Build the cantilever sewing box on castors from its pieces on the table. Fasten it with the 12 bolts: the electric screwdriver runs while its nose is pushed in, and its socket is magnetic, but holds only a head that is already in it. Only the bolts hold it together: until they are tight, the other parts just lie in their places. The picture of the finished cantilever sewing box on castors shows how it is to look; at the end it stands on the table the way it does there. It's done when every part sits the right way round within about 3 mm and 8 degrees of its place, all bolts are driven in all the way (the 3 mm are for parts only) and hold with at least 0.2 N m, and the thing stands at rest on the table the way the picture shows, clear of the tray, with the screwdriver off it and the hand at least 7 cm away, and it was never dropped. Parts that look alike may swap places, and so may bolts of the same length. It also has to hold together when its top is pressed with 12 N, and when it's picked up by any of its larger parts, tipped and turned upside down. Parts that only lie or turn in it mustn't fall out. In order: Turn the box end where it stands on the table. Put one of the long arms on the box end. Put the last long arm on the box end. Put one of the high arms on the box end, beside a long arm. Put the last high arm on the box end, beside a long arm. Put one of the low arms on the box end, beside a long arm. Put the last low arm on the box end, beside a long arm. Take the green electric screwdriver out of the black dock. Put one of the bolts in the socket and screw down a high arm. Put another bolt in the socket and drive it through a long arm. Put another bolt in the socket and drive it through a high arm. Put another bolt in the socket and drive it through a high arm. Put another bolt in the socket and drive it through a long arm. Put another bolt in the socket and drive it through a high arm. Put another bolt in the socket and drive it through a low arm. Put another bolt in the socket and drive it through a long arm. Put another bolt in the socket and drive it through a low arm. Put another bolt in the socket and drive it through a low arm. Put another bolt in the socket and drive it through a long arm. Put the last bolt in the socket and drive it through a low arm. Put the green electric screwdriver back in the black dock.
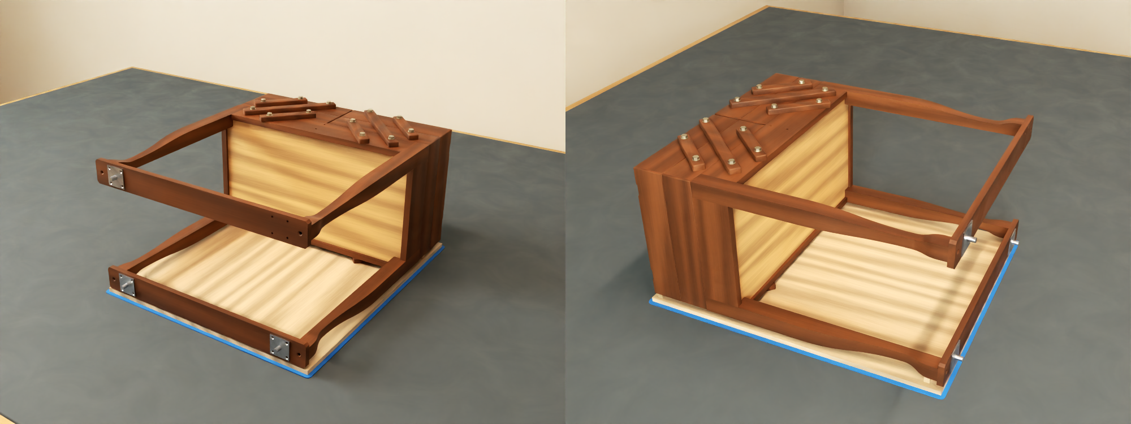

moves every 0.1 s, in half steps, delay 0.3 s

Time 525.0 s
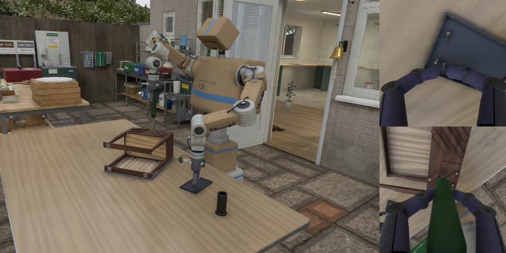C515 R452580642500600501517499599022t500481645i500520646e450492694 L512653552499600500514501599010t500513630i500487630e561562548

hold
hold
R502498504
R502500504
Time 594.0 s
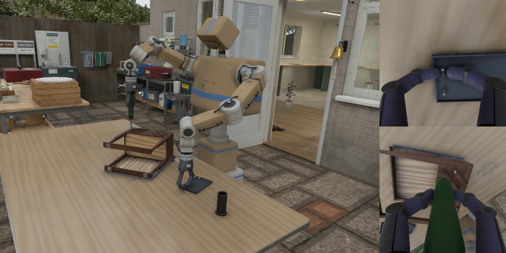C515 R421584644499600500516500599022t500482645i500521646e445500693 L500657556500600500556500583010t500514630i500487631e548564556

hold
hold
L501498506
R501518506 L503498509
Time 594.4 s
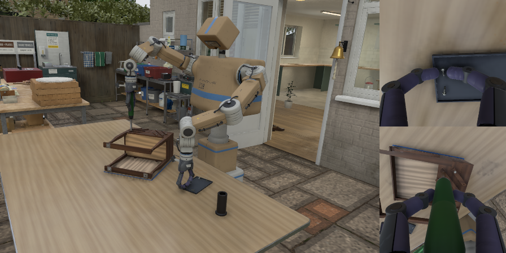C515 R421584644499600500516500599022t500482645i500521646e445501693 L500657556500600500556500583010t500514630i500487631e548564556

L507498512
L508498513
L508498513
R501518506 L508500513
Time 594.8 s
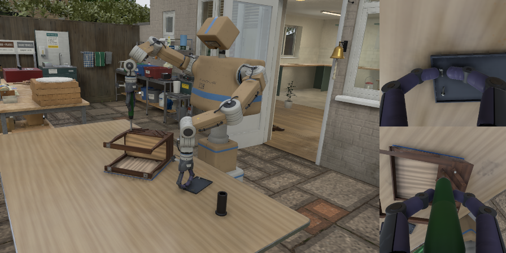C515 R421584644499600500516500599022t500482645i500521646e445501693 L501657557500600500556500583010t500514630i500487631e548564556

L507500512
L505500510
R501518506 L504498508e498496499
L502496504
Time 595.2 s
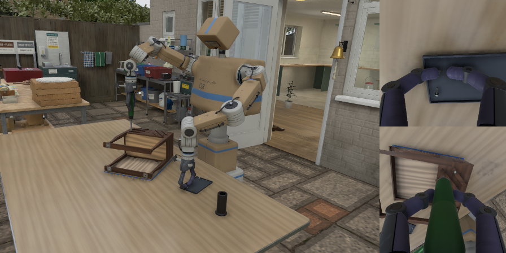C515 R421584644499600500516500599022t500482645i500521646e445501693 L502658559500600500556500583010t500514630i500487631e550565555

L499490502
L500486500
R501518506 L500482500
L500484500500510500500
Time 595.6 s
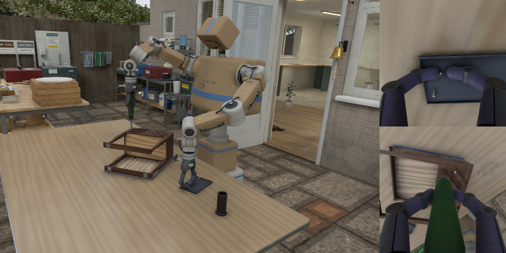C515 R421585644499600500516500599022t500482645i500521646e445501693 L503657560500600500556500583010t500514630i500487631e550564555

L503484499500526500500
L504488498500536500500
L504492498500540500500
L504496498500540500500
